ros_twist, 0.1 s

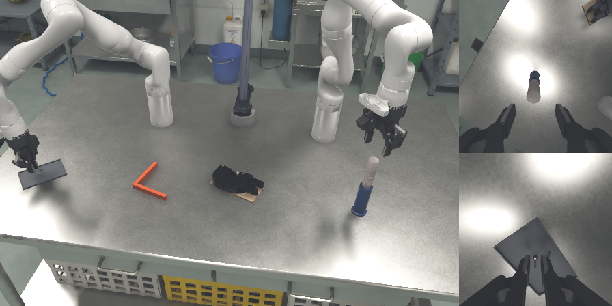R 450 -678 47, -1 7 -100, -99 -10 0, 17. L 445 432 273, 0 0 -100, -80 -60 0, 62. Camera 1390 157 978, -76 -12 -64, -15 99 0

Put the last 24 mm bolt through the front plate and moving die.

right_twist: {linear: {x: 0.004, y: -0.005, z: -0.044}, angular: {x: 0.00, y: 0.00, z: 0.00}}
right_gripper: {position: 0.017}
left_twist: {linear: {x: 0.000, y: 0.000, z: 0.000}, angular: {x: 0.00, y: 0.00, z: 0.00}}
left_gripper: {position: 0.062}
